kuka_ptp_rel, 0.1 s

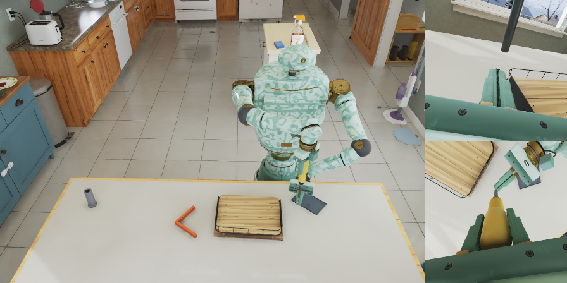R joints 107 1 -87 62 138 -120 57, 538 20 324, 0 0 -100, -71 70 0, 34. L joints 71 18 -120 97 -8 -97 -29, 531 22 114, 96 -26 -5, -26 -97 0, 2. Torso joints 319. Base. Camera 1642 -247 1305, -79 -8 -60, -7 100 -4

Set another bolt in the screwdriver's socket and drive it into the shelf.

R: PTP_REL {A1 0.06, A2 0.00, A3 0.00, A4 0.06, A5 0.08, A6 -0.03, A7 0.08}
R: GRIP(0.3)
L: GRIP(2.9)
